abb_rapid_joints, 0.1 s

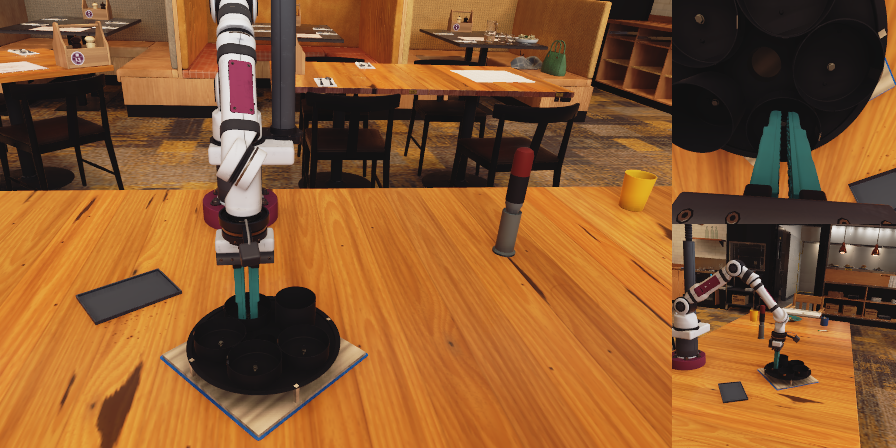R joints -4 47 91 -13 51 169, 441 28 44, -3 0 -100, 2 -100 0, 6. Camera 1101 59 519, -89 13 -44, 13 99 4
MoveAbsJ [-3.6,46.7,91.1,-13.5,51.5,168.7], vmax, fine, tool0;
g_MoveTo 6.0;

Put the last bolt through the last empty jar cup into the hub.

MoveAbsJ [-3.6,46.8,91.1,-13.5,51.3,168.3], vmax, fine, tool0;
g_MoveTo 20.0;
